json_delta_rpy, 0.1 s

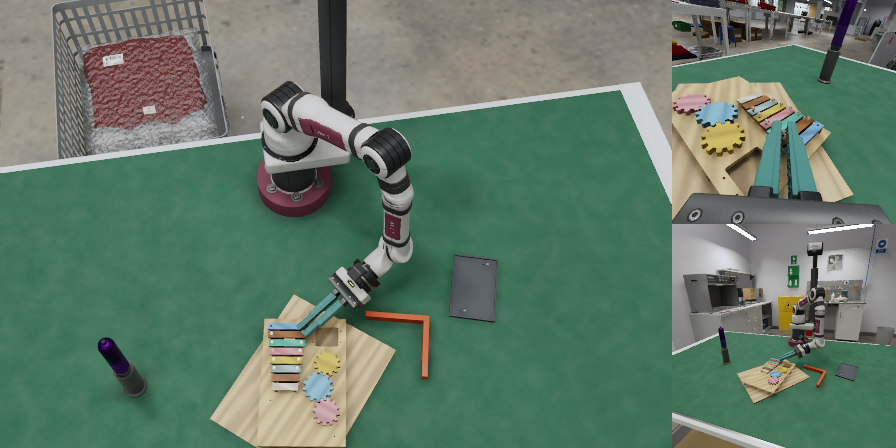R 379 -26 60, 46 -83 -31, -86 -50 5, 6. Camera 978 -49 1504, -50 7 -87, 16 99 -1

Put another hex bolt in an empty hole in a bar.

{"arm": {"position": {"x": -0.7, "y": 0.0, "z": -0.1}, "rotation": {"roll": 0.0, "pitch": -0.4, "yaw": -0.2}, "grip": 0.00}}
